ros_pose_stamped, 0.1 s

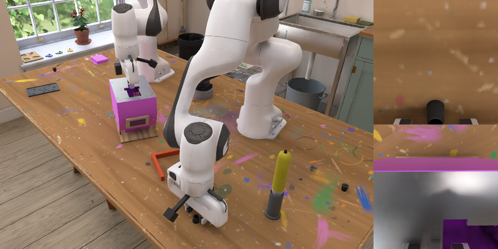R 408 0 201, 0 1 -100, 41 91 1, 28. L 577 534 32, 0 0 -100, 0 -100 0, 42. Camera 1031 974 735, -58 -61 -54, -73 69 0
right_pose: {position: {x: 0.4085, y: -0.0004, z: 0.2015}, orientation: {x: -0.211, y: -0.977, z: -0.006, w: 0.001}}
right_gripper: {position: 0.0276}
left_pose: {position: {x: 0.5775, y: 0.5341, z: 0.0316}, orientation: {x: 1.000, y: 0.000, z: -0.001, w: 0.001}}
left_gripper: {position: 0.0420}

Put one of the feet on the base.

right_pose: {position: {x: 0.4085, y: -0.0004, z: 0.2215}, orientation: {x: -0.212, y: -0.977, z: -0.007, w: 0.002}}
left_pose: {position: {x: 0.5782, y: 0.5348, z: 0.0236}, orientation: {x: 1.000, y: 0.000, z: -0.001, w: 0.000}}
